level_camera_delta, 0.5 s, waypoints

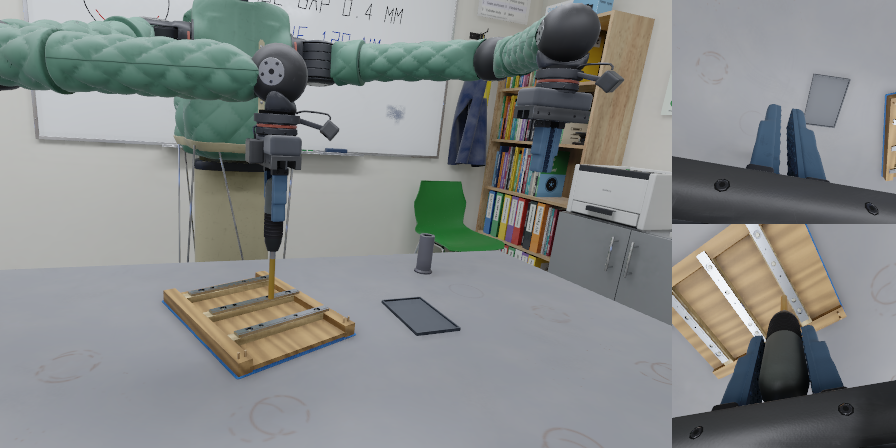R -90 140 653, 1 100 0, 41 0 -91, 31. L 355 39 708, -1 100 0, -97 -1 -26, 8. Camera 362, 2 23 97, 100 -7 0

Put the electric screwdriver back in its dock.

R625470638499462500469 L500501499500500500501
